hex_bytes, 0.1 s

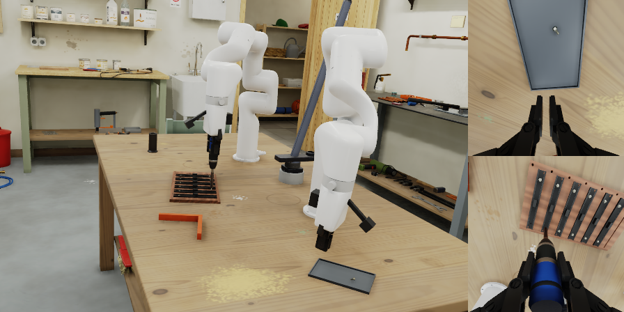R -44 379 1473, -1 100 0, -36 -1 93, 31. L 263 481 1011, -6 99 8, -54 4 -84, 9. Camera 560, 2 27 96, 100 -7 0

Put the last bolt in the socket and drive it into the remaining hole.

800800800800800800FFF8CF86E8117CA81A60BE49
